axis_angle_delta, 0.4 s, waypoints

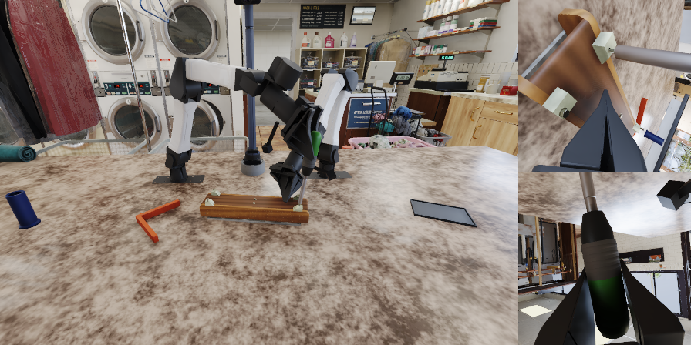R 379 144 968, 53 65 -54, -81 58 -9, 33. L 341 92 821, 59 -54 -60, 32 -53 79, 0. Camera 922 -11 1167, -91 4 -41, 5 100 -1

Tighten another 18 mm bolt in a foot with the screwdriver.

right position: -0.2 -0.6 0.1; rotation: 0.95 -0.29 -0.11 2.5; gripper: 2.3
left position: -0.1 0.0 0.0; rotation: -0.92 0.39 0.01 0.7
